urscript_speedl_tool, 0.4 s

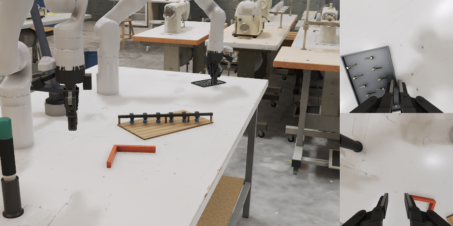R -250 394 1141, 0 100 -1, -15 1 99, 34. L 221 537 2163, 0 100 0, 43 0 -90, 8. Camera 1326, 0 31 95, 100 -1 0

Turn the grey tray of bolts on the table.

speedl(in_tool([0.000, 0.000, 0.000, 0.00, 0.00, 0.00]), a=5) # right
rq_move(153) # right
speedl(in_tool([0.000, -0.003, -0.021, -0.01, 0.04, 0.05]), a=5) # left
rq_move(230) # left
